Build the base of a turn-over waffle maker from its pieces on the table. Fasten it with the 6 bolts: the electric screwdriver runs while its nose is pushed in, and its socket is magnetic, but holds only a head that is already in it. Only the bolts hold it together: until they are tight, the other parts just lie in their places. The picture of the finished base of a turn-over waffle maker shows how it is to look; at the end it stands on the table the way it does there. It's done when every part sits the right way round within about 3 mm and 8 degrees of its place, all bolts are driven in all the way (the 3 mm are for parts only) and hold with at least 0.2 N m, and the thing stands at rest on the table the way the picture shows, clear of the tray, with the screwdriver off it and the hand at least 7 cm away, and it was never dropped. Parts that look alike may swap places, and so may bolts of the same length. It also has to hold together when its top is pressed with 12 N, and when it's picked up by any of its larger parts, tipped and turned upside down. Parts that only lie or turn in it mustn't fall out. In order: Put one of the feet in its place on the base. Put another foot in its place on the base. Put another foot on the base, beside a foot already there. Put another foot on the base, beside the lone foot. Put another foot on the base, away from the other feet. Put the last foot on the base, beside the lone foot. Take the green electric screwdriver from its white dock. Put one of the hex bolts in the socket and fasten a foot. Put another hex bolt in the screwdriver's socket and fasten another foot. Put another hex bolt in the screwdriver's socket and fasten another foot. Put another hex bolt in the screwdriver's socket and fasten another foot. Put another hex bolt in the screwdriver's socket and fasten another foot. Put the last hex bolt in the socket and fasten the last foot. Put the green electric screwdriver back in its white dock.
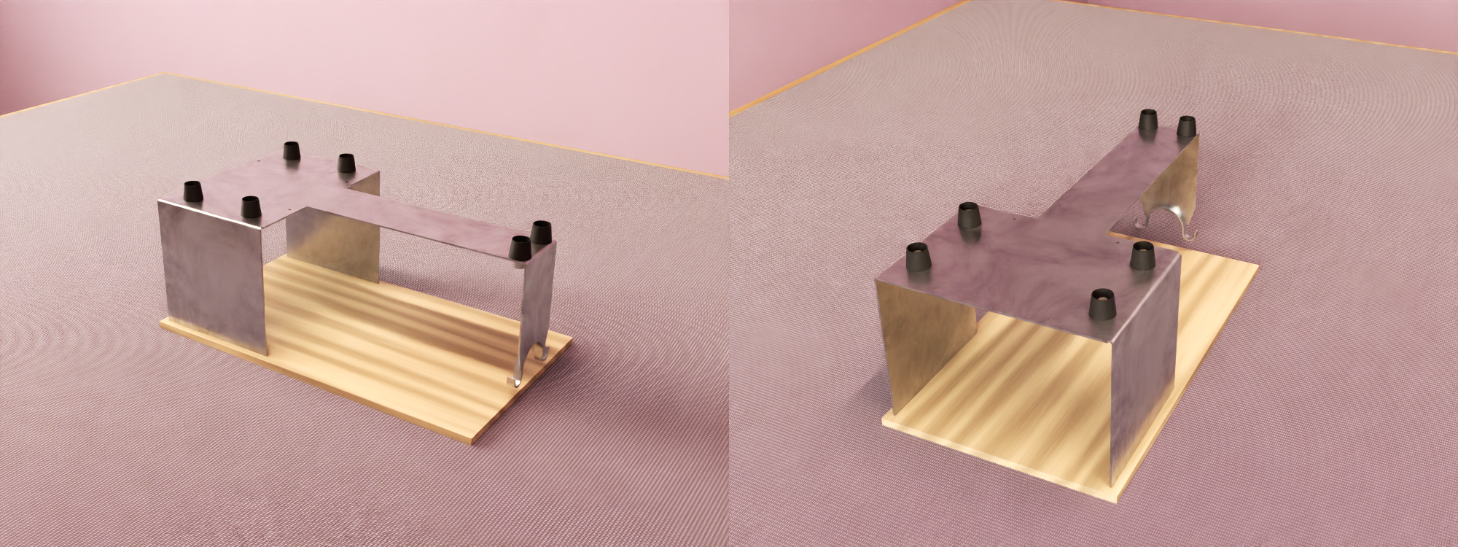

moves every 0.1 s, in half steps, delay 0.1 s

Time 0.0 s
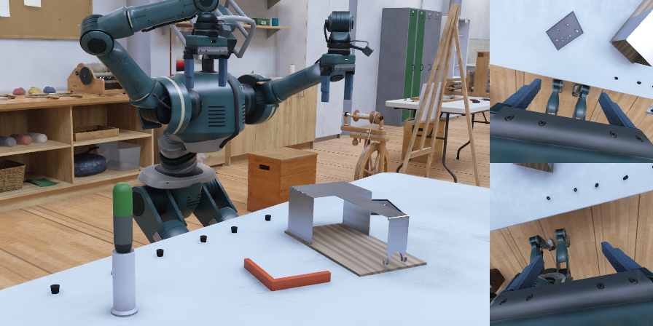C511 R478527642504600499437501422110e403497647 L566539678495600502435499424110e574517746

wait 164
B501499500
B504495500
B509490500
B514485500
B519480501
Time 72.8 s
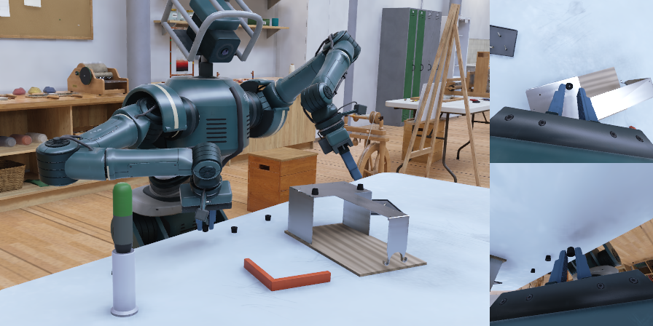C511 R481604582500584554403512481016e405561551 L569577602543590489495490401023e567502672

R524430504521496467500 L483476494473514525500
R532430506523498463500 L481478494470516526500
R537432508523500461500 L477480494469516526500e536516564
R544436506523500461500 L475480494468516527500
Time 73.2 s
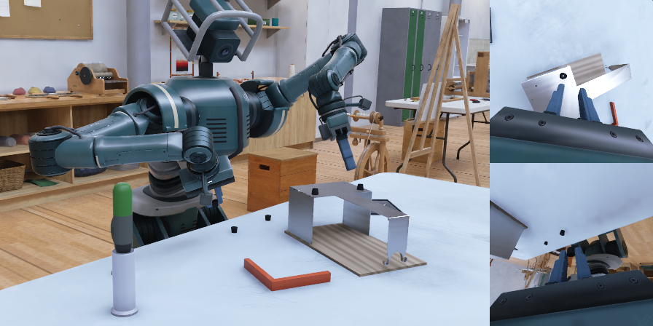C511 R487589583519572566409538484016e401557553 L564572601524591467488469406027e574504685

R551438506521500461500 L472480495470518528500
R555442505519502460500 L472482495470518528500
R557446506517504459500 L470484495470516526500
R559450505516504459500 L470484496470516526500
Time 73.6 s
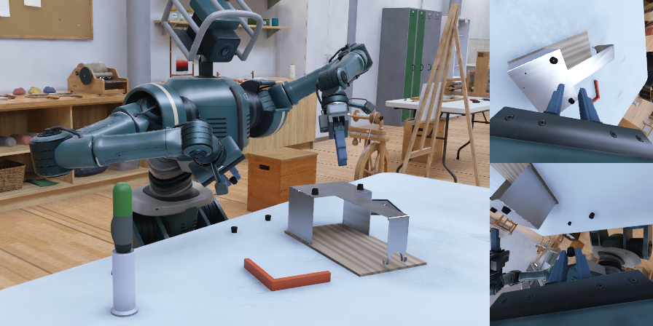C511 R498576584538553576425565492016e402557553 L558568600500583445485445418027e582510698

R562452503516506459500 L470484496470518528500e522542547
R566456503516508459500 L472484497470518528500
R568460503514508458500e530528491 L470484496472516529500
R568464503513510460500 L469486498472518529500
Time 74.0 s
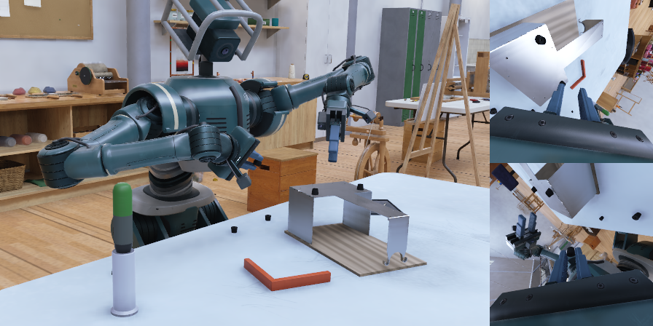C511 R511565585554530579448585503016e406563551 L552564599477567429489426434027e586519708

R567468501510512461500 L469486498470518528500
R561474499509512465500 L469486498470518528500
R552478500508510469500 L468486496472518529500
R538484500507508477500 L468486494472518529500
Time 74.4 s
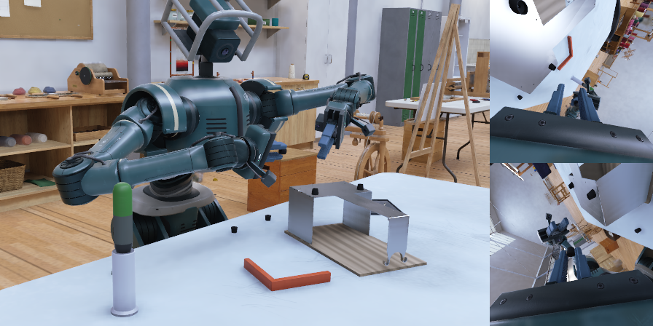C511 R524558585565507576473595513016e414571550 L545561599455543422499412452027e590533714

R526490498504506487500 L470486495472518529500
R513496500502504494500 L471486493472518529500
R504498501 L471486491472516527500
L473490487475514524500
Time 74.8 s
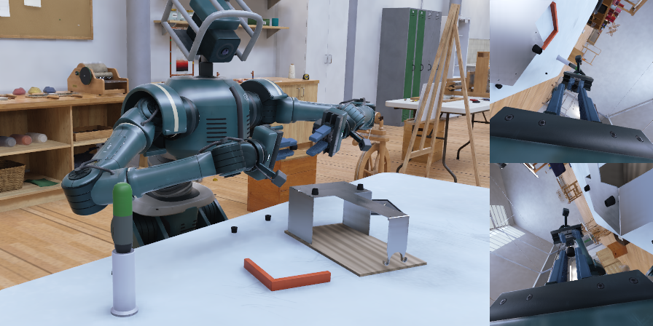C511 R529556585568499573483597517016e419576550 L539558598439516423513405470027e591553713

L472492482479512518500
L475494481486508512500
L478498482491506508500
L484500484
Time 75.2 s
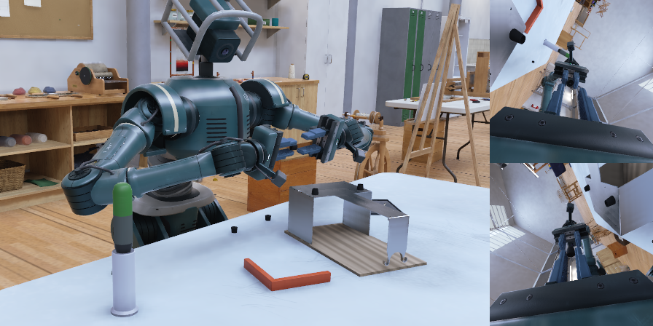C511 R529556585568499573483597517016e418576550 L533556594432498427523404482027e589570708

L489502488
L494500494
hold
hold
